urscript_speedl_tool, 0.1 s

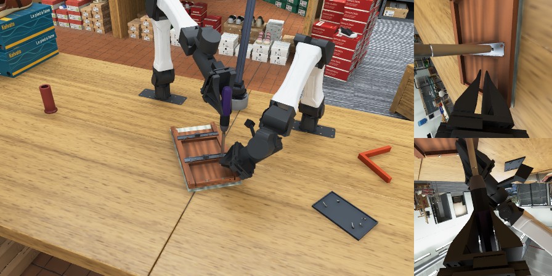R 71 535 871, 44 41 -80, 87 1 49, 27. L 72 684 818, -73 68 9, 68 73 -7, 9. Camera 725, 2 59 81, 100 -3 0

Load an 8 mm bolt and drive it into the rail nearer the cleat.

speedl(in_tool([0.008, 0.000, 0.011, 0.00, 0.00, 0.00]), a=5) # right
rq_move(198) # right
speedl(in_tool([0.000, 0.000, 0.000, 0.00, 0.00, 0.00]), a=5) # left
rq_move(225) # left
